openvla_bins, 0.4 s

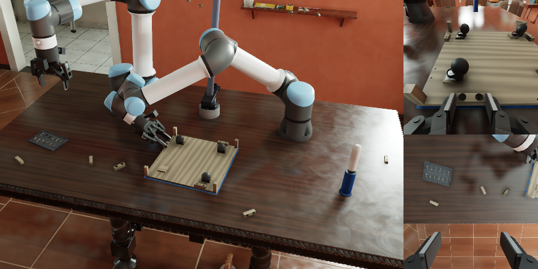R -535 -180 1523, -1 83 56, 97 15 -20, 85. L -167 22 1824, 79 61 7, -34 52 -78, 46. Camera 1075, 1 -83 -56

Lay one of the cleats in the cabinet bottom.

128 128 128 128 128 128 254 128 128 128 128 128 125 182
